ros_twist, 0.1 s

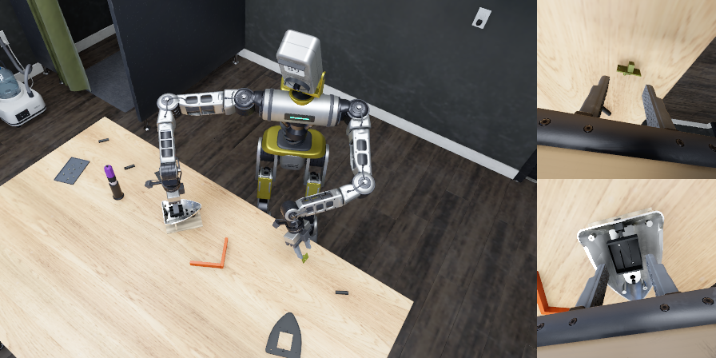R 370 -463 870, -1 -2 -100, -93 -37 2, 53. L 490 73 821, 23 36 -90, -84 54 0, 47. Base. Camera 1323 -62 2222, -64 -2 -76, -9 99 5

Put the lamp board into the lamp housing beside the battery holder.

right_twist: {linear: {x: 0.000, y: 0.000, z: 0.000}, angular: {x: 0.00, y: 0.00, z: 0.00}}
right_gripper: {position: 0.053}
left_twist: {linear: {x: 0.021, y: 0.035, z: -0.097}, angular: {x: 0.00, y: 0.00, z: 0.00}}
left_gripper: {position: 0.047}
cmd_vel: {linear: {x: 0.000, y: 0.000}, angular: {z: 0.00}}
